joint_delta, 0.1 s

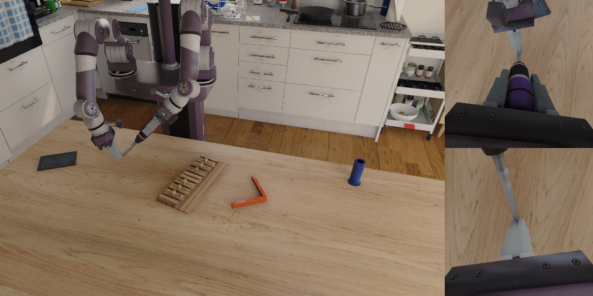R joints -11 40 25 83 31 39 56, 463 -39 85, -11 30 -95, 94 34 0, 0. L joints 8 -4 60 94 72 47 22, 417 86 195, 24 -67 -71, -97 -10 -24, 36. Torso joints 689. Base. Camera 1396 602 876, -79 -19 -58, -23 97 0

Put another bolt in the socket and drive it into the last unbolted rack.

R500499500500500502500501 L501486520486493504411490 B500500500
